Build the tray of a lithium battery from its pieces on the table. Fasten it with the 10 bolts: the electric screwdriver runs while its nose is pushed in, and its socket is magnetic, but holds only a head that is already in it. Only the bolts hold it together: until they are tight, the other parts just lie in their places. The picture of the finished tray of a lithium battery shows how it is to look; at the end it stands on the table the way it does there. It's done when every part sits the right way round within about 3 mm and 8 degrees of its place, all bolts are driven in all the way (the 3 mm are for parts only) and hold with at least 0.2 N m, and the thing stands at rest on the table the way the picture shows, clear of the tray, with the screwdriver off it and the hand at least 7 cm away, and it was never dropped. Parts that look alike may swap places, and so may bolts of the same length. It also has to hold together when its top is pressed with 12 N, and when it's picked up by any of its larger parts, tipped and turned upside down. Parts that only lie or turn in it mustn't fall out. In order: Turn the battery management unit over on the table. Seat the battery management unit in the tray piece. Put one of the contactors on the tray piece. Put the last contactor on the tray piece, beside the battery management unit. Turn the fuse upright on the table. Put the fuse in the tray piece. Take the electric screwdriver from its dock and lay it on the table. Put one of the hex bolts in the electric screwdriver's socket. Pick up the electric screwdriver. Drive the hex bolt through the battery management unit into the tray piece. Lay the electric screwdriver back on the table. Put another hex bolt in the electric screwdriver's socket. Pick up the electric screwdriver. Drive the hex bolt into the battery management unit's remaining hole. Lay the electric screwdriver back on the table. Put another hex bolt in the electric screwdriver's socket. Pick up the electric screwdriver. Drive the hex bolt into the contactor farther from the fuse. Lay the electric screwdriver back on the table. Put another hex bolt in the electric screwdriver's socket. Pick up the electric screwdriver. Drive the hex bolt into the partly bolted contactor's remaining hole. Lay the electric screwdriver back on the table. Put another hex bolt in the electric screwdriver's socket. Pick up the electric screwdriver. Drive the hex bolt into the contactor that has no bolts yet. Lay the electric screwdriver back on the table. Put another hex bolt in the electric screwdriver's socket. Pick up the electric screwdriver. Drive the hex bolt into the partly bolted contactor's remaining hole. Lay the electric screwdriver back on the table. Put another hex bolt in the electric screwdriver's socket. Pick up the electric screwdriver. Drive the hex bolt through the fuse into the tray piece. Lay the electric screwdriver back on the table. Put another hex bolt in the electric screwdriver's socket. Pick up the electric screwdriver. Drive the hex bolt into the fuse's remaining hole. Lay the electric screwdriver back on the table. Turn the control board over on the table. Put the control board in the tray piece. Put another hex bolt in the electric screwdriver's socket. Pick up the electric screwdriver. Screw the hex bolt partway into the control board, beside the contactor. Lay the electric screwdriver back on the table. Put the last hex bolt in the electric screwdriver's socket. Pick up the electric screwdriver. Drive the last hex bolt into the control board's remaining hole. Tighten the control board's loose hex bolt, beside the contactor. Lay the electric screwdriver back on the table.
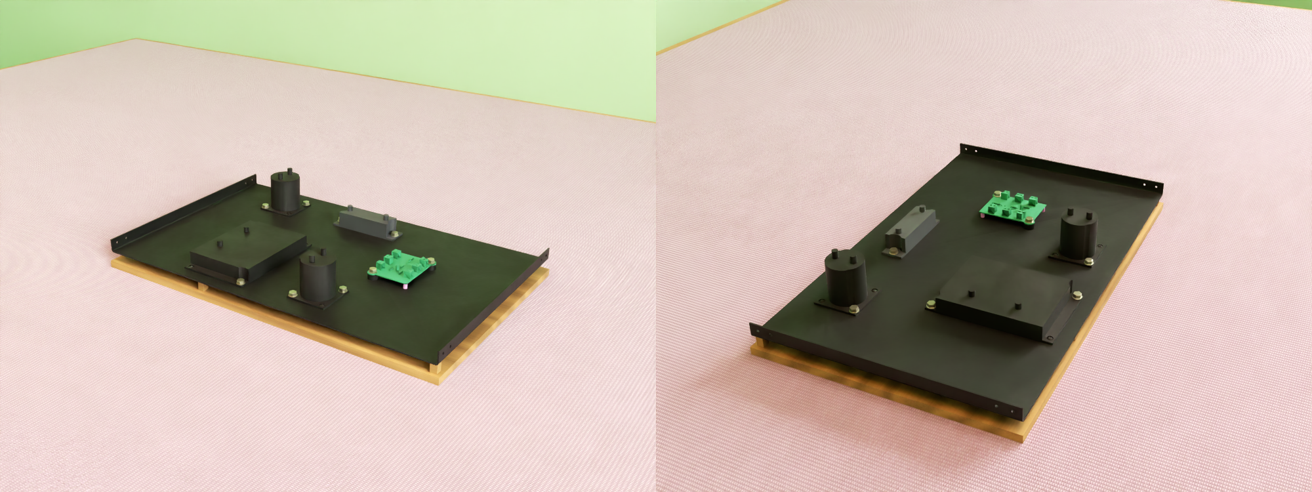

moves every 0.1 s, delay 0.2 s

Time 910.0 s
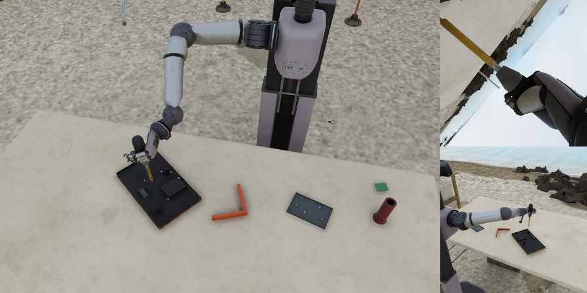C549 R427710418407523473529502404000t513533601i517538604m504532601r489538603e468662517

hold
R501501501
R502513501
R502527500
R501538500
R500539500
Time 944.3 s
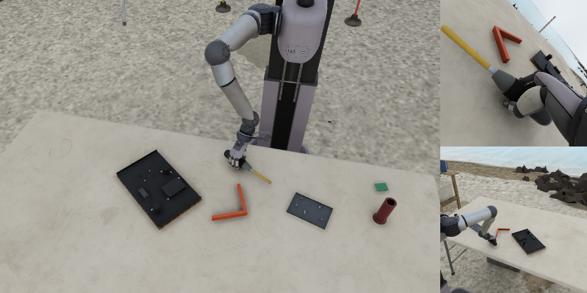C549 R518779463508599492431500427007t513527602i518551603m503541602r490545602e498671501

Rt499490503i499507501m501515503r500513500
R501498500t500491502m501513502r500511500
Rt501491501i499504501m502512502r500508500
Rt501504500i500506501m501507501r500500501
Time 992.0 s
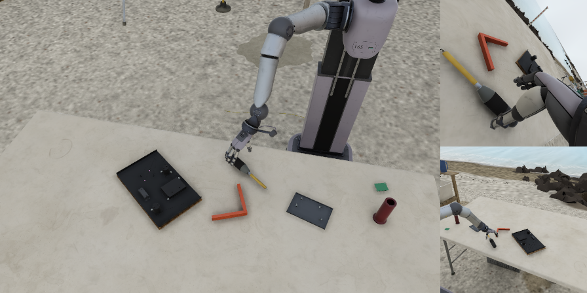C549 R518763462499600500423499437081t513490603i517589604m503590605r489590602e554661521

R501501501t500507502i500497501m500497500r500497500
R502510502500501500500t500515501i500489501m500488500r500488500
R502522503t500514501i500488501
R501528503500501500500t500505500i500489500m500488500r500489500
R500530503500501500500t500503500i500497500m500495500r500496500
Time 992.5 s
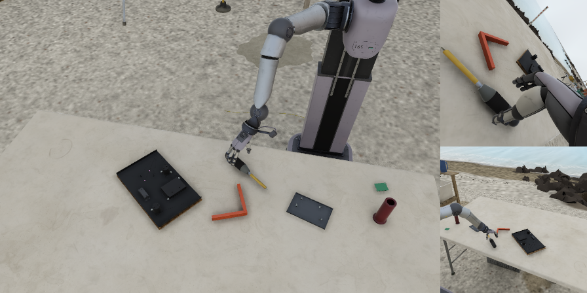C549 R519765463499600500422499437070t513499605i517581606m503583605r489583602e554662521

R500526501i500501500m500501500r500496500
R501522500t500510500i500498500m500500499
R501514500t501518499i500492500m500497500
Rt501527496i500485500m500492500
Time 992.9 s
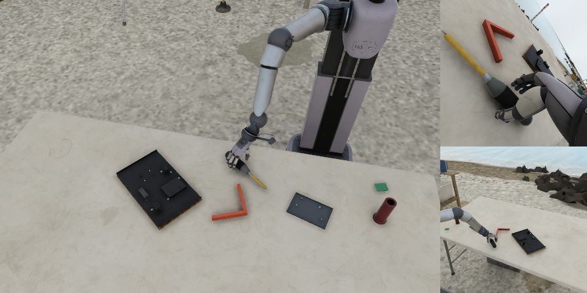C549 R518776463499600500422500438058t513506605i517576606m503577605r490575602e555673519

Rt500494500i500501500m500498501
Rt499495500i500499499m500497500r500497500
Ri500498499m500495500r500495500
Rt500499500i500501500
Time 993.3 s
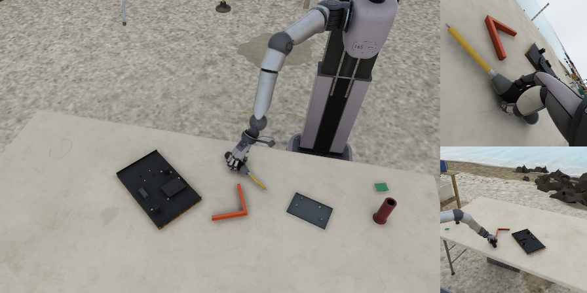C549 R518778463499600500422499438044t513514604i517570606m504572606r490574602e555674519

Rt500499500m500495500r500495500
Rm500495500r500495500
Rm500495500r500495500
Rm500495500r500495500
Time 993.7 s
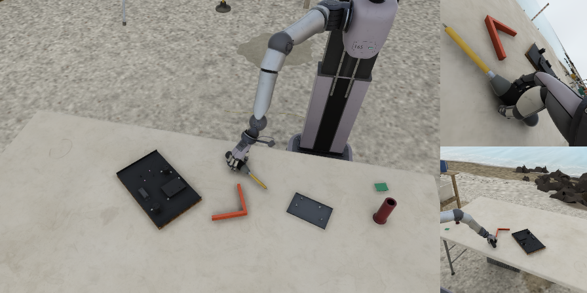C549 R518778463499600500422499438042t513513604i517570606m504565605r490567602e555674519

Ri500501500m500495500r500495500
Rm500497500r500495500
Rt501513498i500494499m500497498r500498500
Rt502527493i500485498m500493497r500496499
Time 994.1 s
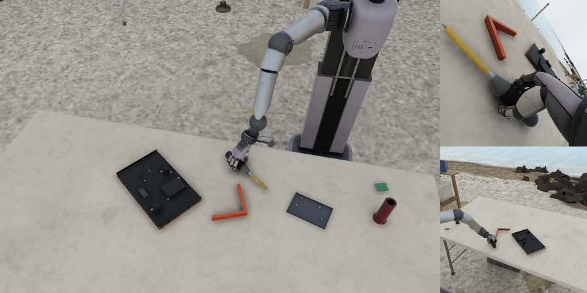C549 R518778463499600500422499438041t513513604i517571606m504561606r490562602e555674519

Rt504537486i500478496m500490496r500497499
R500497500t503531488i500484497m500488496r500494498
Rt502532487i500482496m501482495r501492498
Rt500531487i500480495
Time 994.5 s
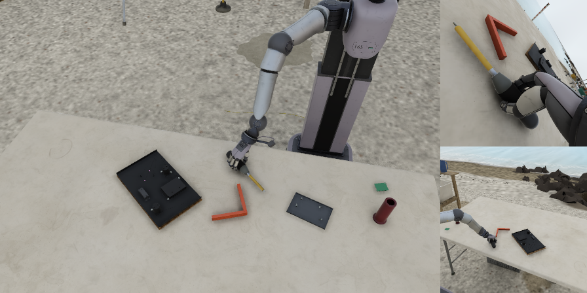C549 R518778463499600500422500438027t516523603i517563605m503561605r489561602e555675519

Rt500532486m501482494
Rt499533485
Rt499534485i499483495m500484494
hold
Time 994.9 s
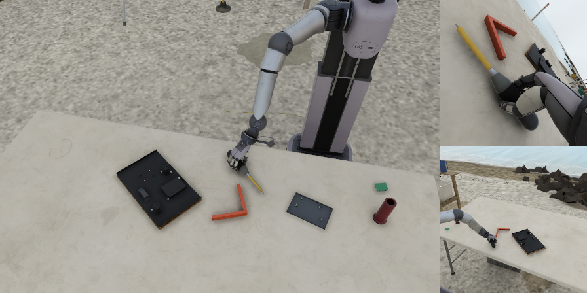C549 R518778463499600500422500438026t516521604i518561605m504559605r490559602e555674519

R502498501
R502495501
R501485501t499534485
R501472501
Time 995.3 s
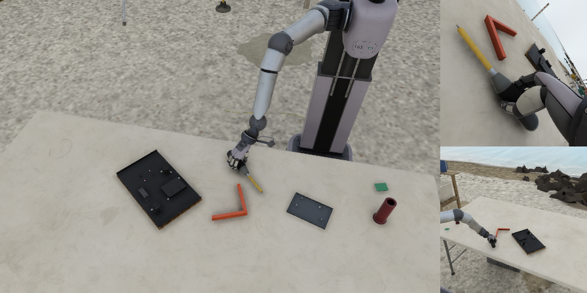C549 R518778463499600500422500438026t516521604i517561605m503559605r490559602e555674519

R501460501t498534485
R502453502501500501500
R503448502502498502500e503456506
R504449501505495504500
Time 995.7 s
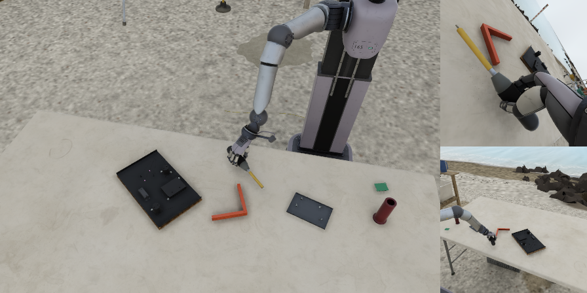C549 R518767463499600500422499438026t515521604i517561605m503559605r490559602e554664520

R504456501510491508500e518462493
R504465499514487513500
R504474499518482519500t498534485
R504481498520479523500
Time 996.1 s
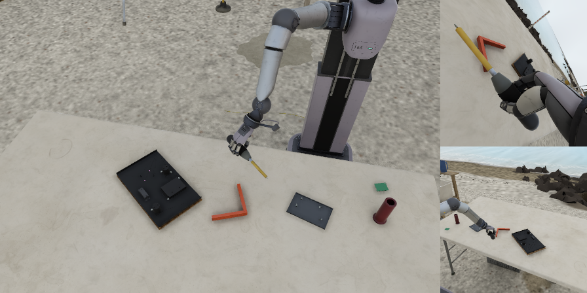C549 R519752464490599509428499431026t514521604i517561605m503559605r490559602e559651519

R505485499520477526500
R506487500519476528500
R506488501517475529500
R506489502515475530500
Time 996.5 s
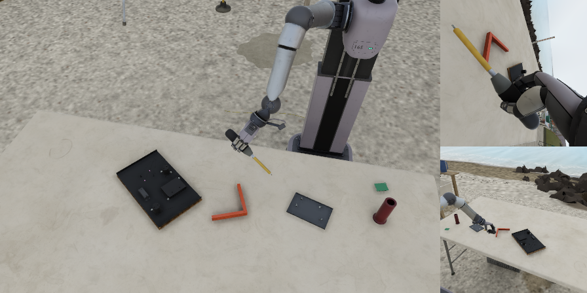C549 R519746463458587525449500414026t513521604i517561605m503559606r490560602e569647512

R506490502512476531500
R506490502510475532500
R505490502507475533500
R504491504505475533500t499533485m501483493r500494499e511516488
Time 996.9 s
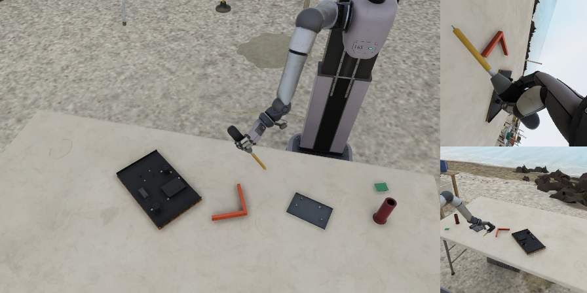C549 R519741463423561519476501403026t513521604i517561605m503559606r490560602e576648507

R503491504503475533500
R503492504501476533500
R503493503498477531500
R503496503497479528500
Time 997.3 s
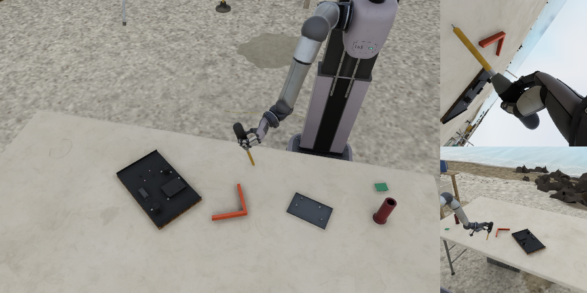C549 R519738463403525495505502400026t513521604i517560605m503559605r489560602e580654503

R503502503496482522500
R502506503497487516500r501494499
R502505502498493509500
hold
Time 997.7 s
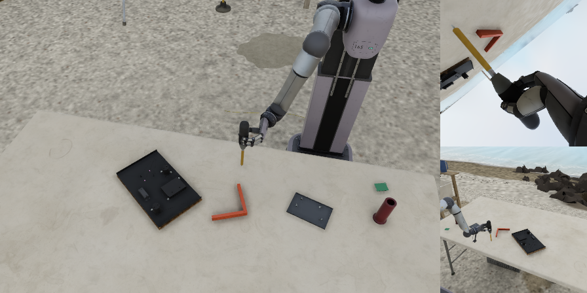C549 R520737463404497473527503404025t513522604i517560605m503559605r489559602e581666500

hold
hold
hold
hold
hold
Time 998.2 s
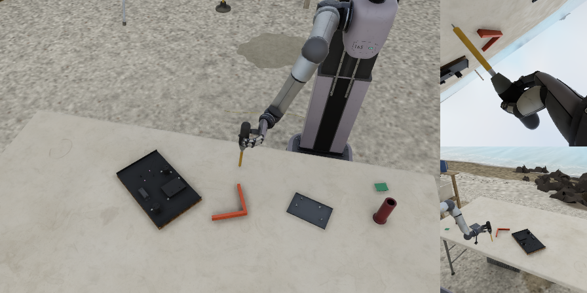C549 R520738463405493471529504404025t513522604i517560605m503559605r490559602e581669500

hold
Rt498533486
hold
hold
hold
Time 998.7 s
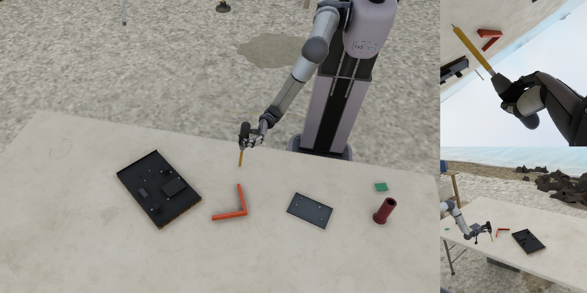C549 R520738463405493471529504404025t513522604i517560605m503559605r490560602e581669500

hold
Rt500533485
hold
hold
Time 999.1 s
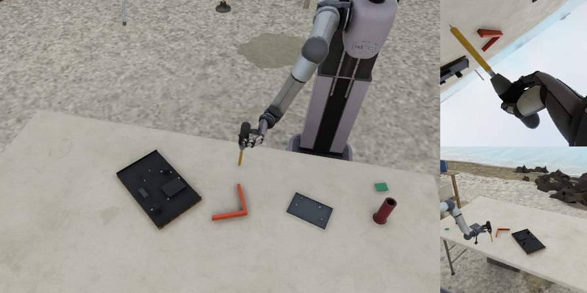C549 R520738463405493471529504404025t512521604i517560605m503559605r490560602e581669500

hold
R501498499
R500499498502500500500
R501500497503501500500
R501501496503501500500
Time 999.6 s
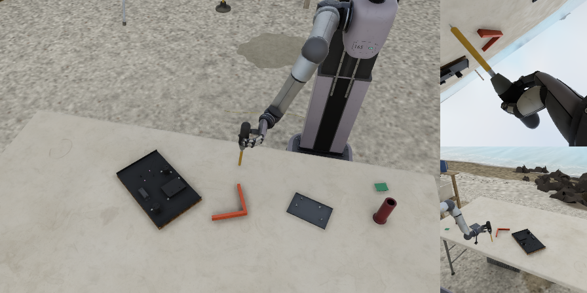C549 R520738463405493471529504404025t512522604i517560605m503559605r490560602e581669500

R501501497
R501502498502500499500
R501503499
R502504499
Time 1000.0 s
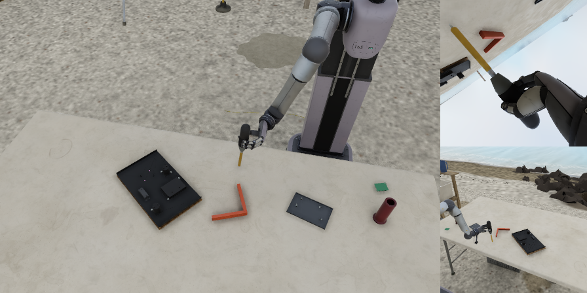C549 R520739462404494472528507404025t512522604i517560605m503559605r490560602e582669500

R502504500
R502504500
R501498501t501533486
Rr500493498
